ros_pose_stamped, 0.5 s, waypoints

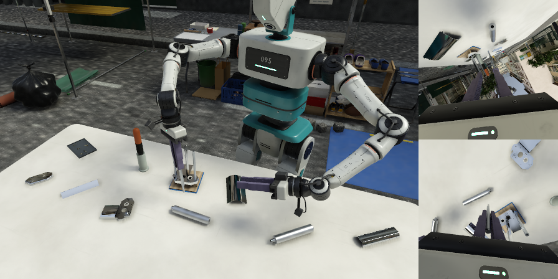R 604 -70 186, 7 17 -98, -28 -94 -19, 11. L 515 161 171, 30 -92 -23, 92 22 33, 36. Base. Camera 1147 567 887, -61 -54 -58, -65 76 -2
right_pose: {position: {x: 0.6037, y: -0.0704, z: 0.1860}, orientation: {x: -0.985, y: 0.146, z: -0.021, w: 0.091}}
right_gripper: {position: 0.0115}
left_pose: {position: {x: 0.5147, y: 0.1606, z: 0.1705}, orientation: {x: 0.563, y: 0.548, z: -0.274, w: 0.555}}
left_gripper: {position: 0.0361}
base: {forward: 0.0000, left: 0.0000, turn_left: 0.000}

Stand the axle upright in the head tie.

right_pose: {position: {x: 0.5538, y: -0.1255, z: 0.1779}, orientation: {x: -0.981, y: 0.192, z: 0.001, w: 0.001}}
right_gripper: {position: 0.0000}
left_pose: {position: {x: 0.5147, y: 0.1606, z: 0.1707}, orientation: {x: 0.563, y: 0.548, z: -0.274, w: 0.555}}
